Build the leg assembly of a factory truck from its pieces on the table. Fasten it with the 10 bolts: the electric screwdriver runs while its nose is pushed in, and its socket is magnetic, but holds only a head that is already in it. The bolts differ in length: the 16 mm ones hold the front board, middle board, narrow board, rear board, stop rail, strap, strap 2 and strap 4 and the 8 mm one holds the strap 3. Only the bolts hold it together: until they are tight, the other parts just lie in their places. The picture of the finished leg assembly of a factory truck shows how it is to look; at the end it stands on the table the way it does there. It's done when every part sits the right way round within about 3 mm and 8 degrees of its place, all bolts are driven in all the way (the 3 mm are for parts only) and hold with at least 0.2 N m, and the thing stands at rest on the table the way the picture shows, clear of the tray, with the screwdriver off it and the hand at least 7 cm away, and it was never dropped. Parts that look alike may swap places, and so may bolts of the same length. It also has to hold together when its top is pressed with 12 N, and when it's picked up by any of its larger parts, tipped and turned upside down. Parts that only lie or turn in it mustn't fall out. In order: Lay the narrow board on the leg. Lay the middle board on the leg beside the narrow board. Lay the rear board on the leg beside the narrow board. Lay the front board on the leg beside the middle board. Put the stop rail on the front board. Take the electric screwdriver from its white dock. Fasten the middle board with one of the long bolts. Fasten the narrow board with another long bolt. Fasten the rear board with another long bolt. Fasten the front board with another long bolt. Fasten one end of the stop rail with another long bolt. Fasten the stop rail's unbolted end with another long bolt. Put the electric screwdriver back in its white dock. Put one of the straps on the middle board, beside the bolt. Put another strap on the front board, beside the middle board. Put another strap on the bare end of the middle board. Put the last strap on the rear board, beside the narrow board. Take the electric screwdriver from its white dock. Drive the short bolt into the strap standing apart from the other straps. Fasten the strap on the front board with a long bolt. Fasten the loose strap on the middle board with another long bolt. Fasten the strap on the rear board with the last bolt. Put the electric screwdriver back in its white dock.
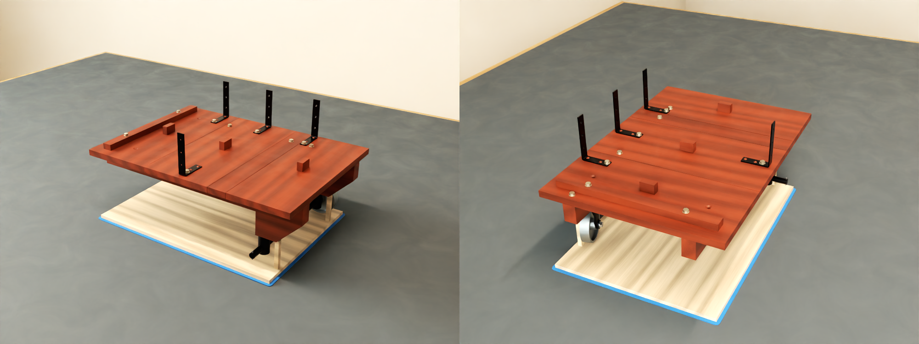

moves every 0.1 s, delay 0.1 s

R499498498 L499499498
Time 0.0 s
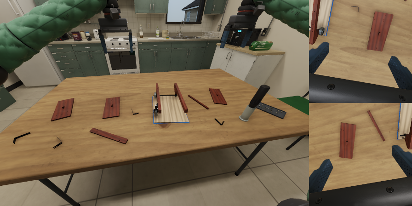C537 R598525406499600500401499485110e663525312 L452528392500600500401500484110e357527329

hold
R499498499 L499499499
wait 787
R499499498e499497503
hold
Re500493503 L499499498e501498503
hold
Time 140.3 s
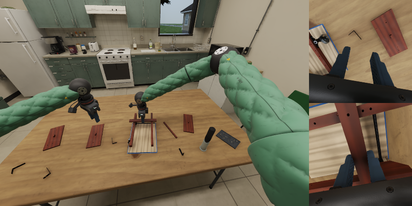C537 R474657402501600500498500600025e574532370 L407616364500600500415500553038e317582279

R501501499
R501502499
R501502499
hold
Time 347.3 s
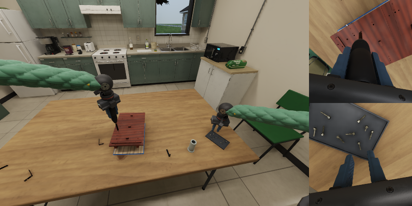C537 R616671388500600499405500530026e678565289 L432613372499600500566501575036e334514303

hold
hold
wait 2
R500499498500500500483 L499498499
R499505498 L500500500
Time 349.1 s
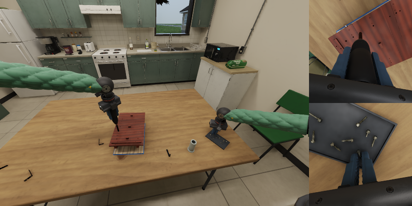C537 R616681387499600500405500531007e677568291 L432617372499600500566501575036e335516304

L501497498
hold
L500498500
L499498500
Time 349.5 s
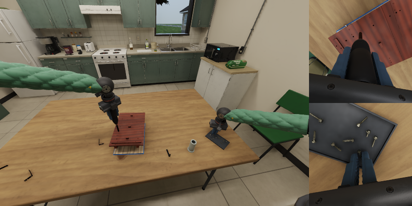C537 R616680388499600500405500531007e677568292 L432617372499600500566501576036e335516305

L498499499
hold
L499498498
hold
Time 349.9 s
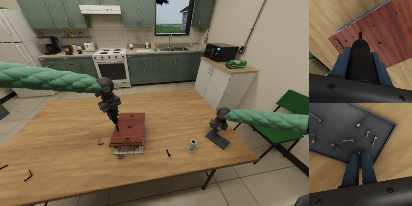C537 R616680387499600500405500531007e677568291 L432617372499600500566501575036e335517305

hold
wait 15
L499500499
R500499499 L499502499
L499504498
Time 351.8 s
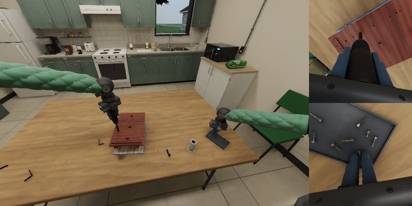C537 R616680387499600500405500531007e677568291 L432618372499600500566501575036e335517305

L499506498
L499505499
L499503499
R499498500500500500493
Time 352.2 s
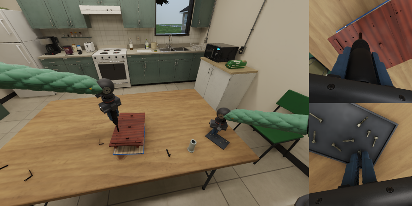C537 R616681388499600500405500531007e677568292 L432619373499600500566501575036e335518306

hold
R499498499 L499503499
hold
hold
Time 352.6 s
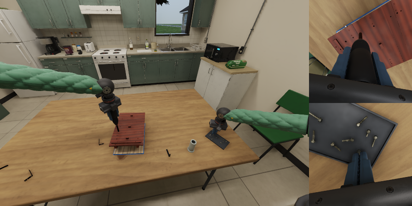C537 R616681388499600500405499531002e677568292 L432619373499600500566501575036e335518306

hold
hold
L499503498
hold
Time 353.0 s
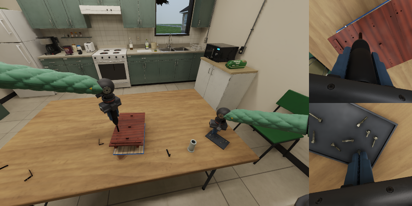C537 R616681388499600500405499531002e677568292 L432619373499600499566501576036e335518306

hold
hold
L499503499
hold
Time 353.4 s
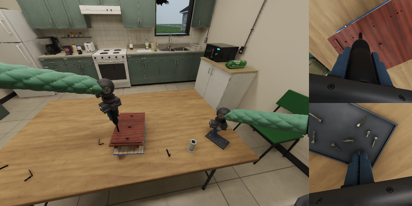C537 R616681388499600500405499531002e677568292 L432619373499600500566501576036e335518306

hold
hold
hold
hold
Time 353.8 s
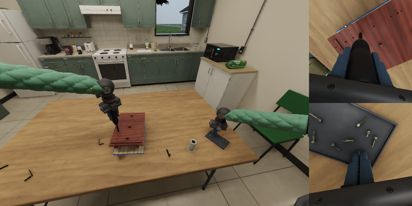C537 R616681388499600500405499531002e677568292 L432619373499600499566501576036e335518306

L499503498
hold
hold
hold
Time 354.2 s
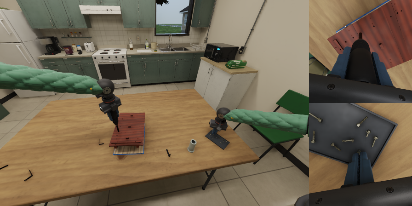C537 R616681388499600500405499531002e677568292 L432619373499600500566501576036e335518306

hold
hold
hold
hold
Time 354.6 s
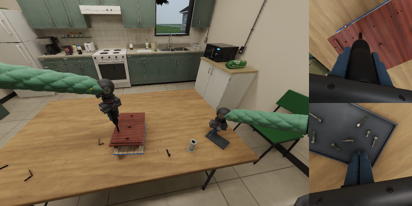C537 R616681388499600500405499531002e677568292 L432619373499600500566501576036e335518306

L499503499
hold
hold
hold
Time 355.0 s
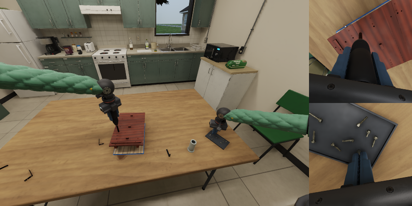C537 R616681388499600500405499531002e677568292 L432620373499600499566501576036e335518306

L499503498
hold
hold
hold
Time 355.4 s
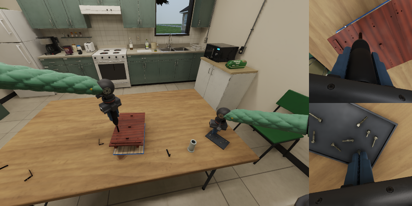C537 R616681388499600500405499531002e677568292 L432620373499600500566501576036e335518306

hold
hold
hold
hold
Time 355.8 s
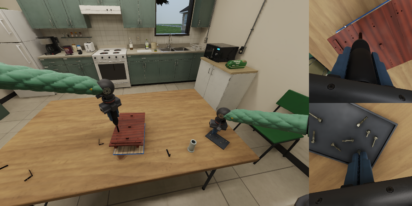C537 R616681388499600500405499531002e677568292 L432620373499600500566501576036e335518306

L499503499
hold
hold
hold
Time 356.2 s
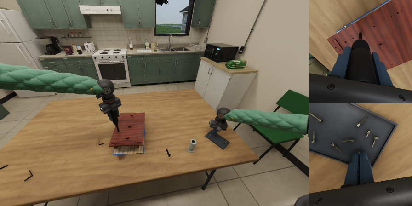C537 R616681388499600500405499531002e677568292 L432620373499600499566501575036e335518306

hold
hold
L499503498
hold
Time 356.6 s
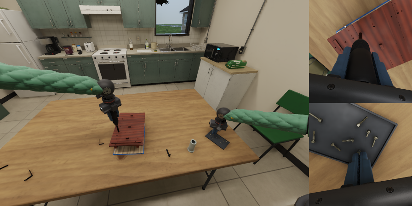C537 R616681388499600500405499531002e677568292 L432620373499600499566501575036e335518306

hold
hold
hold
hold
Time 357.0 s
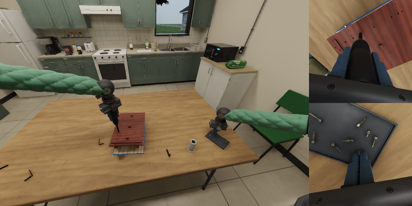C537 R616681388499600500405499531002e677568292 L432620373499600500565501576036e335518306

L499503498
hold
hold
hold
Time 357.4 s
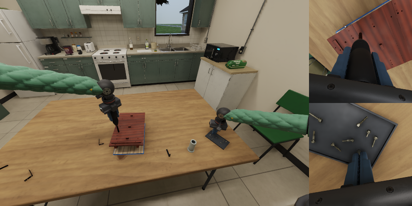C537 R616681388499600500405499531002e677568292 L432620373499600500566501576036e335518306

L499504499
hold
hold
hold
